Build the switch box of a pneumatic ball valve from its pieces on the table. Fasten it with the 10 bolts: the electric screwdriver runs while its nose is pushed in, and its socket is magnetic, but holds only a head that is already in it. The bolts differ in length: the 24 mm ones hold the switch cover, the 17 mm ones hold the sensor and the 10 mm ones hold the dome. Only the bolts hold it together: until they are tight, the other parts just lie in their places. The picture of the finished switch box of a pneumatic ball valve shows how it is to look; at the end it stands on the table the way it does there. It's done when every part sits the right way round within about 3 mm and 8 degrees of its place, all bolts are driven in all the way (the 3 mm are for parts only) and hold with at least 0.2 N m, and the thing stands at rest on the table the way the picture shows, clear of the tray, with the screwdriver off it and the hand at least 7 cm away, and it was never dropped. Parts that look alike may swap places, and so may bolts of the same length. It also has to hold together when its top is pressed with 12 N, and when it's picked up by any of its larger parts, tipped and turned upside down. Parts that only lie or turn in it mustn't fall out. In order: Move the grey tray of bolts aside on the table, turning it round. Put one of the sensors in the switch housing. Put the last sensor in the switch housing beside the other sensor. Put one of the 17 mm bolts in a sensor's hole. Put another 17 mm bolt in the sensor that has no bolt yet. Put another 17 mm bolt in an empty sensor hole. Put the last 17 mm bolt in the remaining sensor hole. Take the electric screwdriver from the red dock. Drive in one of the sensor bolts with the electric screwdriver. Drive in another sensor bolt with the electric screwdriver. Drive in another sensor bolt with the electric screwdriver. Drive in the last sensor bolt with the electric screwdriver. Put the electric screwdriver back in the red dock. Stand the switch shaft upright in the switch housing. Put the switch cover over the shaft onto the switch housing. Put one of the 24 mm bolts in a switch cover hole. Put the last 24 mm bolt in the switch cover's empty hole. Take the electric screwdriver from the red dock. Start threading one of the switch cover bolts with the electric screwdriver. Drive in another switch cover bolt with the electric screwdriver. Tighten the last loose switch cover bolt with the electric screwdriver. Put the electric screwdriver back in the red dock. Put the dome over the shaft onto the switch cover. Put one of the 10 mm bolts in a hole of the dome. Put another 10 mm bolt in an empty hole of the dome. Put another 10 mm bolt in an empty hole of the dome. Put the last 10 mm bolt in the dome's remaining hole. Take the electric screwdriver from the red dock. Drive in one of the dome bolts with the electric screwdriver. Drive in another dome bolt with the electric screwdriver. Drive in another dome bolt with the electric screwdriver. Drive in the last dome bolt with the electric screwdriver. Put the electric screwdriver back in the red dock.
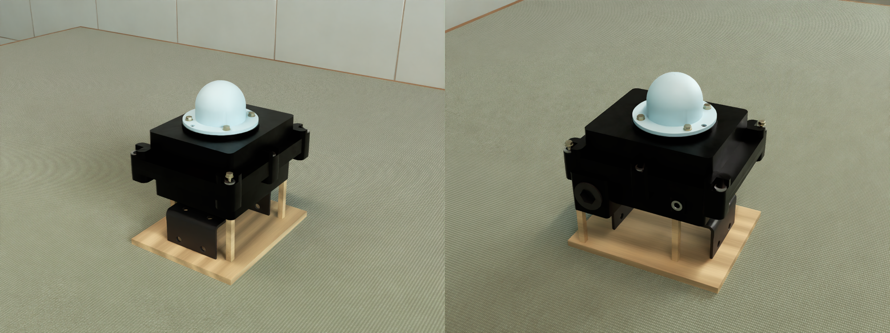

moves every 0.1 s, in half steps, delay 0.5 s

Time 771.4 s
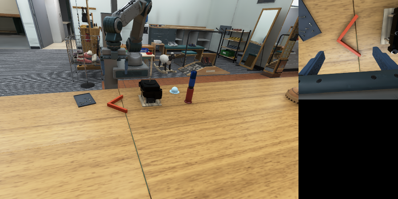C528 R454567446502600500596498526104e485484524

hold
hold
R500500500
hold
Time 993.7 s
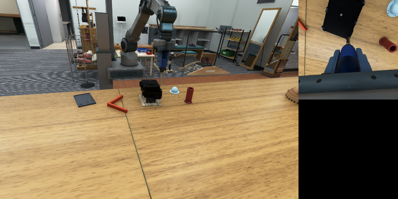C528 R518549454504600501583496555033e497480536

R443512549500546502500
R445524549500546504500
R451532545498540504500
R459536535498534506500
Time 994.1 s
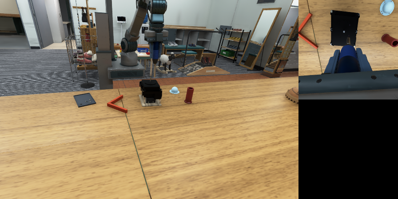C528 R509544462506600503595494530033e492472545

R471532523498524504500
R482524514498514502500
R492512506498506502500
R496502502
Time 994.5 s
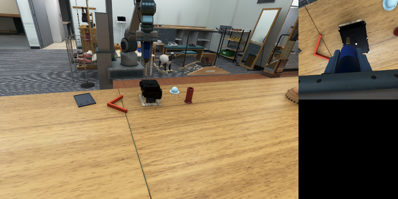C528 R498549471504600501600496498033e487467554

R500498500
hold
hold
hold
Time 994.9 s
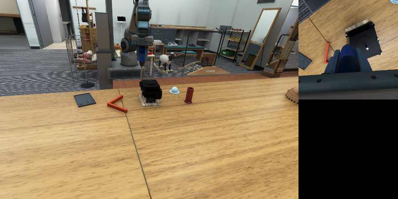C528 R493554475502600499599498486033e486465556

hold
hold
hold
hold
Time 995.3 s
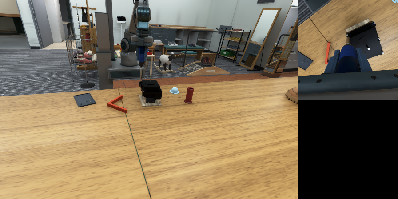C528 R493554475502600499599498486033e486465556

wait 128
R500500502
R498502504
R498504506
R498506508
R498506508
R498506506
R498508502
R498510500
R500510500
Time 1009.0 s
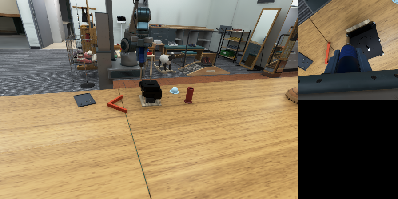C528 R493555475502600499599498486033e486465557

R500508500
R500506502
R498504500
R498506500
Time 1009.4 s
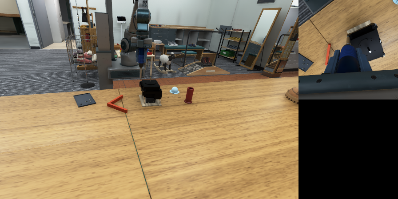C528 R493557476502600499599498486033e486465557

R500508500
R500510500
hold
R500508500
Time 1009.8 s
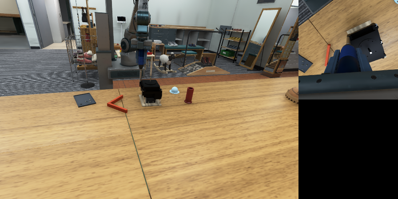C528 R493558476502600498599498486033e486465556

R500508500
hold
hold
hold
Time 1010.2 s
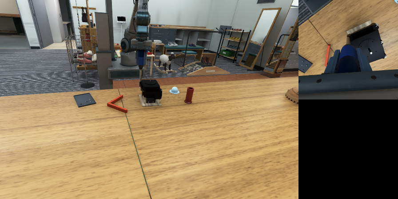C528 R492559476501600499599498486033e487466556

hold
hold
R500508500
hold
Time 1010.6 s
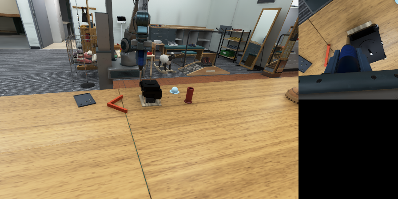C528 R493560476502600499599498487033e487466556

hold
hold
R500508500
R500510500
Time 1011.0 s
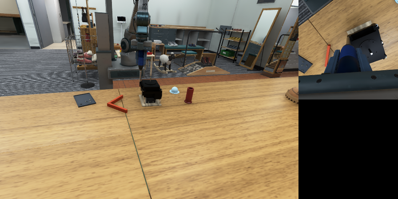C528 R493560476502600499599498486033e487466556

hold
R500498500
hold
hold
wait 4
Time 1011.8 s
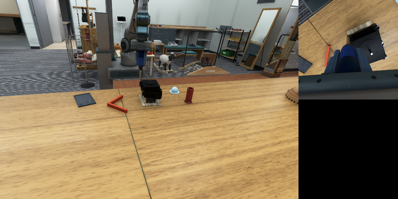C528 R493559476502600499599498486033e486466556

hold
R500500500
hold
hold
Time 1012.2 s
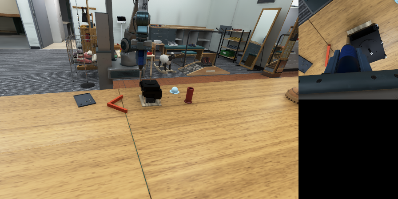C528 R493559476502600498599498486033e486466556

hold
hold
hold
hold
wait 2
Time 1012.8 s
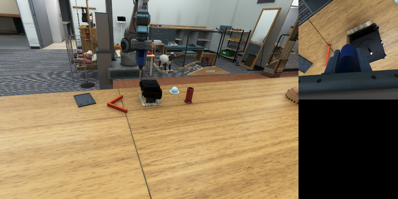C528 R493559476502600498599498486033e486466556

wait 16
R500500500
R500498500
R502492500
R506482498500498500500
R516470496500496500500
R532466495500490498500
R552468491500482500500
R572472490500476500500
R588476488500470500500
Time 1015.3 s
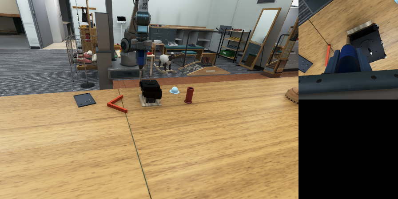C528 R493557476501600499599498487033e486465557

R596482486500468500500
R598488484500468500500
R602494482500468500500
R602498482500466498500
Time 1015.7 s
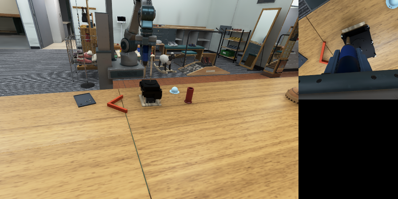C528 R505551475502600499600498500033e488466557

R600502484500466498500
R598504484500468500500
R600506484500468500500
R602512484500468500500
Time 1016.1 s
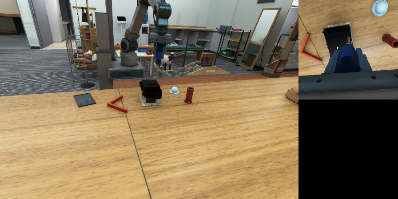C528 R523549472502600499598499520033e496471553

R598518484500468498500
R592522484500468498500
R580524486498472498500
R566522490498478500500
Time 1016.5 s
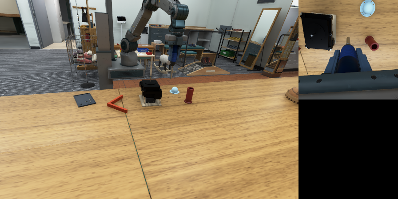C528 R546550468502600501589498545033e506478546

R546516495500486500500
R526510499500490500500
R510504498
hold
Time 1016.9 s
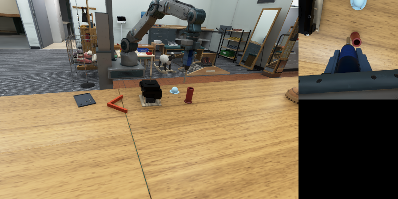C528 R563555465502600501578498563033e515490539

hold
hold
hold
hold
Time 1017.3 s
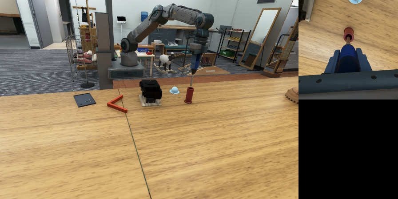C528 R568557465502600501574498567033e518495536

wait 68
R500498502
R500500502
R502504500
R500512500
R500520500
R500526502
R500532500
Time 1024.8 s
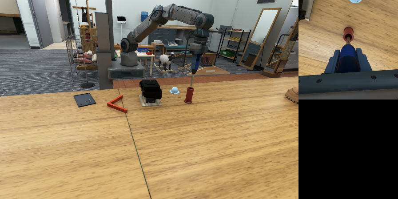C528 R568557465502600501574498567033e518495536

R500538498
R500542498
R500546500
R500548502
